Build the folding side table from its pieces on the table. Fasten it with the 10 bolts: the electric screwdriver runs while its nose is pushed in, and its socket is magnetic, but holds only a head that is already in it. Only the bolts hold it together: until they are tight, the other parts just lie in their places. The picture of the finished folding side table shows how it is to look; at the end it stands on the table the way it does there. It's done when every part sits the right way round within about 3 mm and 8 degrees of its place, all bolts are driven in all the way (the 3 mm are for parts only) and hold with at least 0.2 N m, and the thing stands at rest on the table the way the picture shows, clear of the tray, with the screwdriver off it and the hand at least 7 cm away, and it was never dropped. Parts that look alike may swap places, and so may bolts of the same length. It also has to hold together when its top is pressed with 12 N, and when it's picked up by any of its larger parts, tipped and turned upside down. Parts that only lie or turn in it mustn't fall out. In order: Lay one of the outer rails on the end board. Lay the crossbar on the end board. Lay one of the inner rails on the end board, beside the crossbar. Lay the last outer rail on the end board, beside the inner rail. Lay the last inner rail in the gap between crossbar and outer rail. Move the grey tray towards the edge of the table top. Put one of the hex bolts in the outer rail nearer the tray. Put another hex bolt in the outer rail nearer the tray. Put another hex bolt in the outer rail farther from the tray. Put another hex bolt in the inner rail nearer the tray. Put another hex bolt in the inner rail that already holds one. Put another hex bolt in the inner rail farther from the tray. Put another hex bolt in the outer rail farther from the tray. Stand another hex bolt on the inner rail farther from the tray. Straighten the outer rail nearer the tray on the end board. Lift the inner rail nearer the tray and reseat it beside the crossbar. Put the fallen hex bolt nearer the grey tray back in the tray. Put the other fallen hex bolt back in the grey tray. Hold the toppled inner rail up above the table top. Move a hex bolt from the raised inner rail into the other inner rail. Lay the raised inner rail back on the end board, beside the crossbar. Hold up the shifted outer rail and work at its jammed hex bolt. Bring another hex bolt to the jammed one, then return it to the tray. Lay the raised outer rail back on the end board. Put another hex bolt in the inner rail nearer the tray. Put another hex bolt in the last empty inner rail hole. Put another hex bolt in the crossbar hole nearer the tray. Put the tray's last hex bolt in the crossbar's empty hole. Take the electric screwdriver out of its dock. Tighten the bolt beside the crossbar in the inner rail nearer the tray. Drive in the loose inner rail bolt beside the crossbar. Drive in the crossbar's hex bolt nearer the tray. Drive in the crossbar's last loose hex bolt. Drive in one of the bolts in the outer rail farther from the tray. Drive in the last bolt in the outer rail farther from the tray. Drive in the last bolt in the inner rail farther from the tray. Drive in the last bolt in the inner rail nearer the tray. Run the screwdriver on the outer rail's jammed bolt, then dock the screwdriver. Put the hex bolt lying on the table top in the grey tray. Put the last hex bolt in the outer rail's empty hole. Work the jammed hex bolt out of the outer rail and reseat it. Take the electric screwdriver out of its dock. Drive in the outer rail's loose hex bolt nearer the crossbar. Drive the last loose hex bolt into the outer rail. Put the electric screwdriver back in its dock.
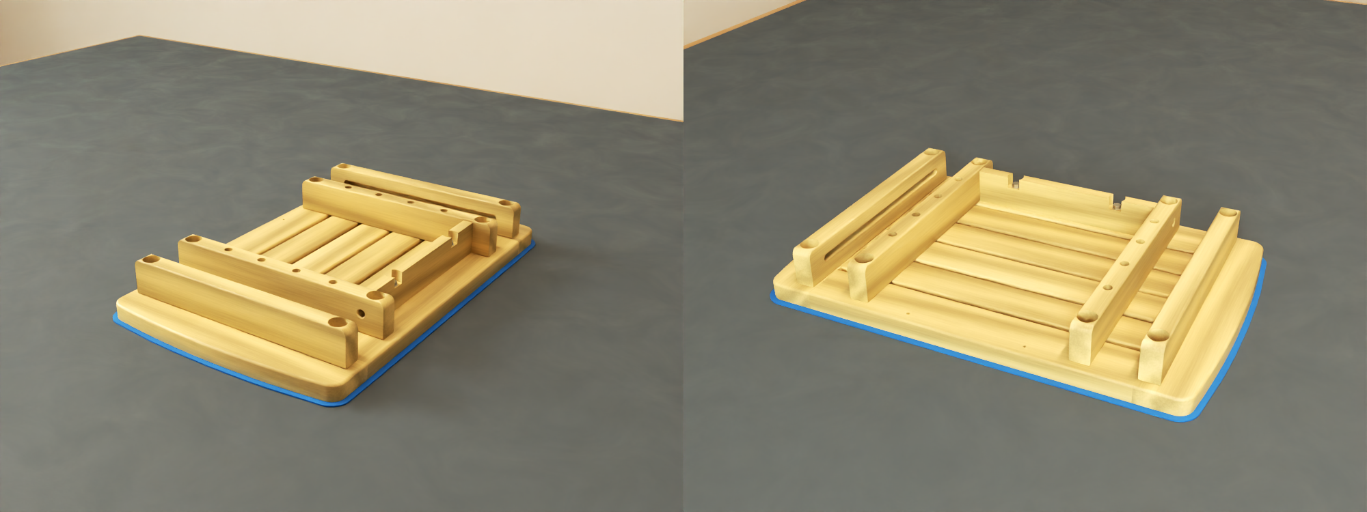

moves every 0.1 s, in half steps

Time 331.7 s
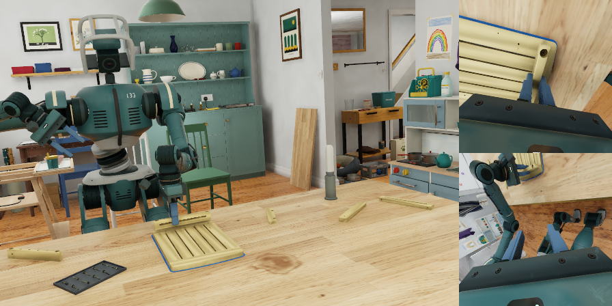C509 R376538575565571527434571475048e274518591 L450601560501600500465500594013e454565633

L500510500
L500508500
L500506500
L500506500
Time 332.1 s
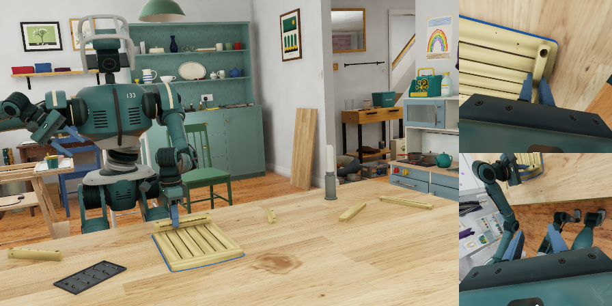C509 R376538575565571527434571475048e274518591 L450603560501600500465500594013e454565633

L500506500
L499504502
L499504502
L499506502
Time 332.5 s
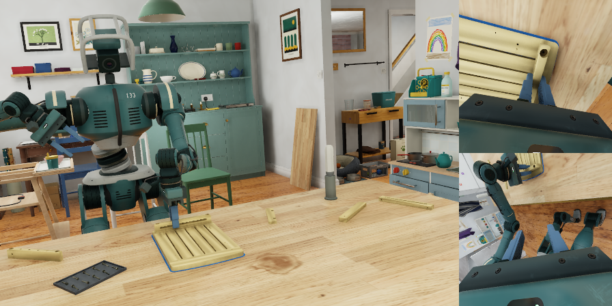C509 R376538575565571527434571475048e274518591 L450604560501600500465501594013e453566634

L499508502
L499508502
L499510502
L500500500500500500500
hold
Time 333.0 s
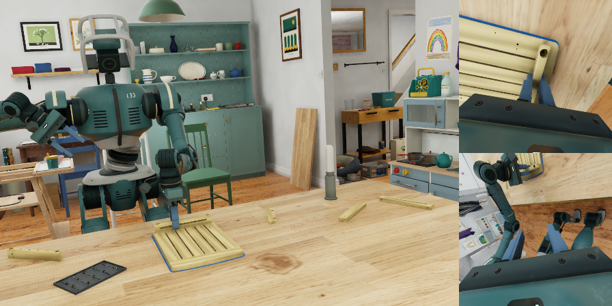C509 R376538575565571527434571475048e274518591 L450604560501600500465501594013e453566634

hold
hold
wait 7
L499500502503500500515
L499500502503500500511
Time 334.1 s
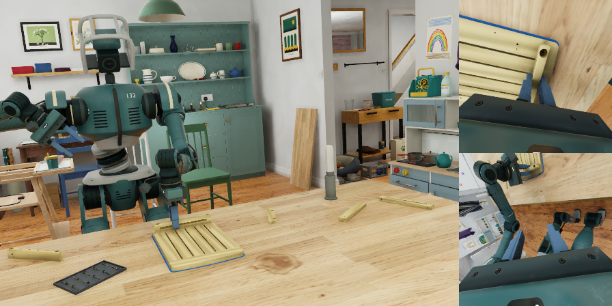C509 R376538575565571527434571475048e274518591 L450604560501600500465500594019e453566633

hold
hold
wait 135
L500488500
L502470501
